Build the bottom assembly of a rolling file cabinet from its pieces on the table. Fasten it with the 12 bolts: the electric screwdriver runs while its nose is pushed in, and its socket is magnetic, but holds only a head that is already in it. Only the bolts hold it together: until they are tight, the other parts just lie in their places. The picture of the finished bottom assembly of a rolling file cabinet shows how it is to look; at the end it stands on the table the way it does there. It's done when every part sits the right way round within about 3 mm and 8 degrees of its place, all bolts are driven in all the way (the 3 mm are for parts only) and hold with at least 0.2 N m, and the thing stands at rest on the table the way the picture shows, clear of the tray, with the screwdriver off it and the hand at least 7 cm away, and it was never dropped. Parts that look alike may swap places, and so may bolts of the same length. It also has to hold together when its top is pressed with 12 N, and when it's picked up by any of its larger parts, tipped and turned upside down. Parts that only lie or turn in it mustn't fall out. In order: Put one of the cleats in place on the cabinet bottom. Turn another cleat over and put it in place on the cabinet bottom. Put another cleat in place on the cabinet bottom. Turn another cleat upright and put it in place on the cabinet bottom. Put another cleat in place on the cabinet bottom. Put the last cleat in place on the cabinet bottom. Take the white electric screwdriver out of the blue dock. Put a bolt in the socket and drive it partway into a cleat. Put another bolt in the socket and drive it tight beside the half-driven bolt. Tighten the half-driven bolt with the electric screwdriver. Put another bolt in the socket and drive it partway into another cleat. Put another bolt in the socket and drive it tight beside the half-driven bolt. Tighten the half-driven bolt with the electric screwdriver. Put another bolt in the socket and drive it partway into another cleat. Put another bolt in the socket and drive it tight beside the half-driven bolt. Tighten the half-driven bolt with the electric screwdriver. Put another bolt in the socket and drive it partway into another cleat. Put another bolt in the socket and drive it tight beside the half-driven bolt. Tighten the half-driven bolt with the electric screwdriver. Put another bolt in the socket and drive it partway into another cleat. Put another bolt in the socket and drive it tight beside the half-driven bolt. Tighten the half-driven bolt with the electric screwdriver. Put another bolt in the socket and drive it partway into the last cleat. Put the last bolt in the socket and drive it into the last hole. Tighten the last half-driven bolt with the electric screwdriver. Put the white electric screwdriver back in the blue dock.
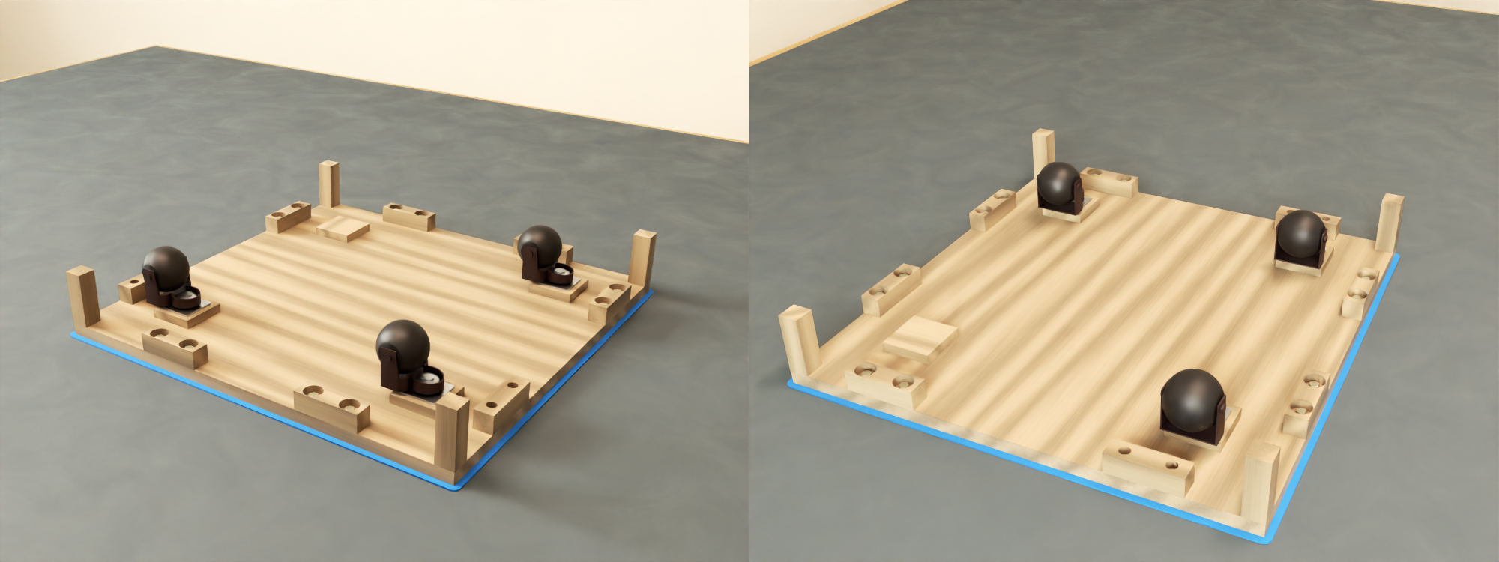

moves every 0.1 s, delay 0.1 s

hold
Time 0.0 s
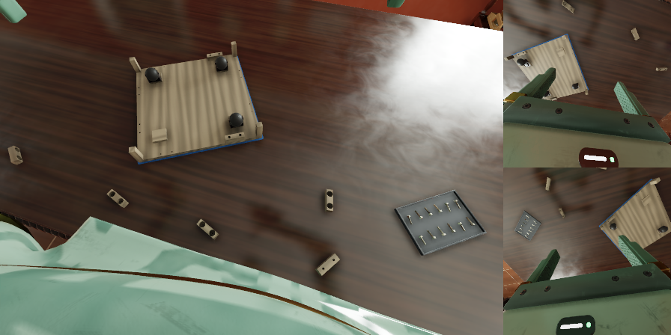C564 R509521307500600500404500529110e572480273 L409537329500600500404500529110e379478263

R500500499
L500499499
L500499499
hold
R500499500
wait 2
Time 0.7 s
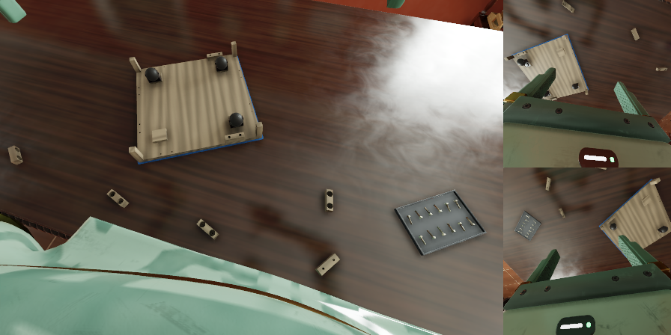C564 R509521307500600500404500529110e572480273 L409537329500600500404500529110e379478263

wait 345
R498500498500501501500
R496500498499502503500e502501500
R494501497498502505500e504500499
R492501496498503507500e505501499
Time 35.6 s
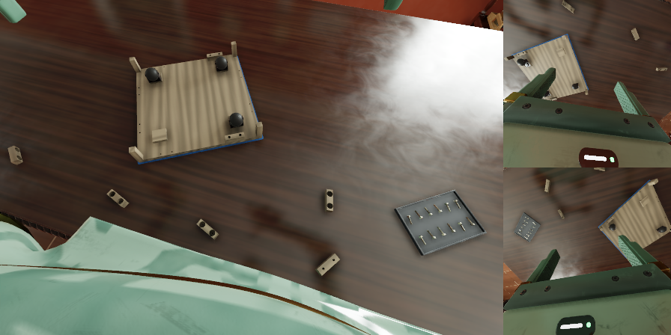C564 R508522307498600499405499530110e572480273 L409537329500600500404500529110e379478263

R488500494497505510500e507502499
R485499493496507512500e508502499
R483498492494509514500e509502498
R480496490493510516500e510503498
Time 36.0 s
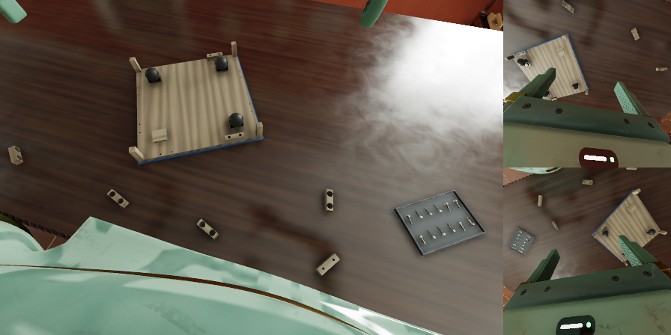C564 R504522305485599496408488537110e574481273 L409537329500600500404500529110e379478263

R477493490491512518500e511504498
R474489490488515520500e512504498
R472484490485518522500e513505498
R472478491482520524500e515505497
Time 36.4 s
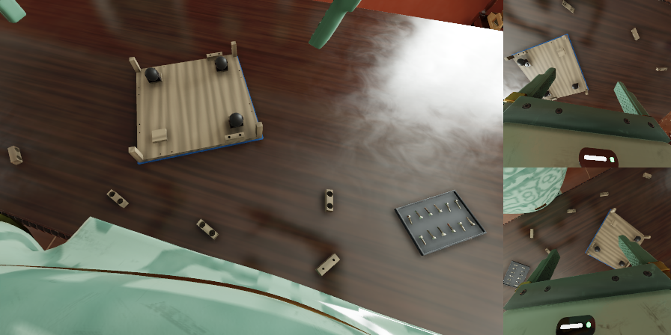C564 R494519301459591488421472555110e578482272 L409537329500600500404500529110e379478262

R473473493479522526500e516506496
R474466497475525527500e517507496
R477461502470527527500e517507496
R482457509466529527500e517507495
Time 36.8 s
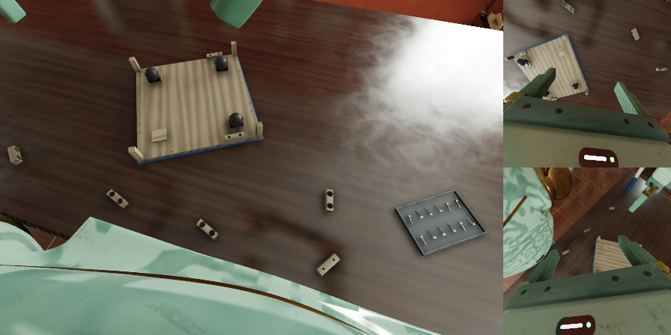C564 R483508299426565483455471585110e584483270 L409537329500600500404500529110e379477262

R490455517462530528500e518509495
R498455527458531528500
R507459536455531528500e518509494
R517466543452531529500
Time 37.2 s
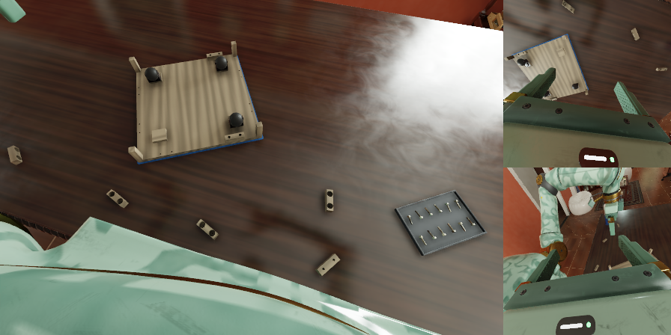C564 R478490306403525497501515599110e591486268 L409537329500600500404500529110e379477262

R527476549449532529500
R536489552447532529500
R543504552446532528500
R549520549446532527500e516509492
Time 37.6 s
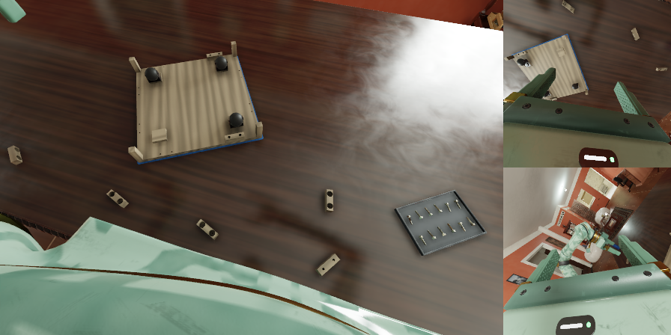C564 R490481328409496542517587546110e600490264 L409537329500600500404500529110e379477262

R553534542447532527500e516511492
R556548532447532525500e515511492
R557557521449532523500
R555563508451532520500e513507490
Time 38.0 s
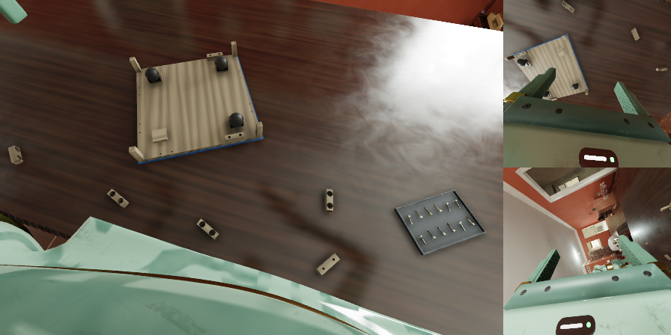C564 R509494343433509574488597477110e605494261 L409537329500600500404500529110e379478263

R552567494453532518500e512509491
R547567481455532515500e511508491
R544565471457530511500e509506491
R539559462460528508500e508505491
